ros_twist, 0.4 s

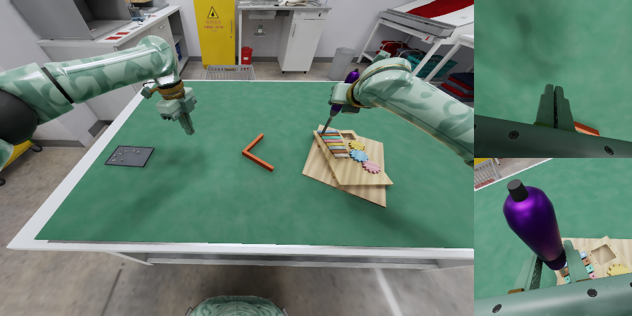R 693 -338 175, 75 -19 -63, -25 -97 0, 31. L 625 158 114, -7 -14 -99, 91 -41 0, 2. Base. Head 0 50. Camera 214 -1 455, 65 0 -76, 0 -100 0

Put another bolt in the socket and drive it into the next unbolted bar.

right_twist: {linear: {x: -0.001, y: 0.001, z: -0.005}, angular: {x: 0.00, y: 0.00, z: 0.00}}
right_gripper: {position: 0.000}
left_twist: {linear: {x: 0.003, y: -0.026, z: 0.002}, angular: {x: -0.02, y: 0.00, z: -0.01}}
left_gripper: {position: 0.000}
cmd_vel: {linear: {x: 0.000, y: 0.000}, angular: {z: 0.000}}
head: {pan: 0.00, tilt: 0.00}
